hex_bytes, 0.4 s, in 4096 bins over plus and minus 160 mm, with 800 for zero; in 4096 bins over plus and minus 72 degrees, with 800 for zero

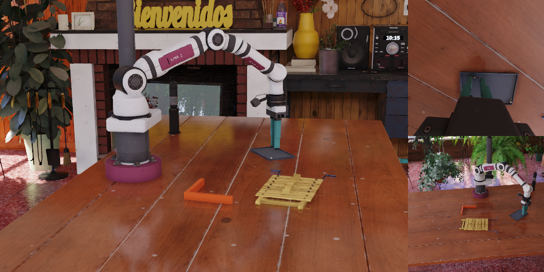R 242 487 1951, 0 100 0, 31 0 -95, 18. Camera 514, 0 23 97, 100 1 0

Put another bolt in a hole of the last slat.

8107F584C8008007E3C61
